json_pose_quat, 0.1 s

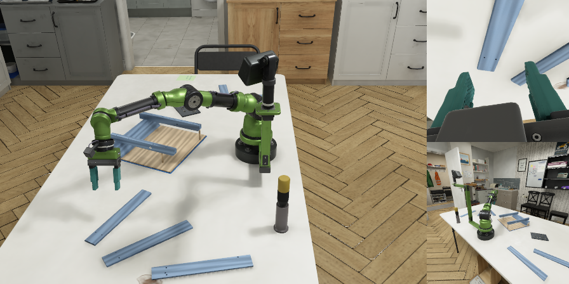R 488 418 136, -1 34 -94, -100 -2 1, 62. Camera 27 1501 971, 8 -85 -52, -100 -8 -3
{"arm": {"position": [0.488, 0.418, 0.136], "rotation": [0.117, -0.703, 0.690, 0.125], "gripper": 0.062}}

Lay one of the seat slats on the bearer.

{"arm": {"position": [0.493, 0.449, 0.101], "rotation": [0.158, -0.611, 0.766, 0.124]}}
